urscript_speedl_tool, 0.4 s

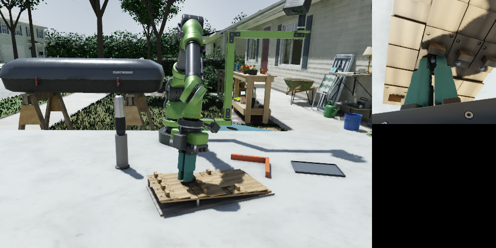R 2 311 684, -8 99 -13, 74 -3 -68, 9. Camera 359, 0 24 97, 100 -1 0

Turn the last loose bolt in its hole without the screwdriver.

speedl(in_tool([0.001, -0.007, -0.003, 0.01, 0.00, 0.45]), a=5)
rq_move(229)
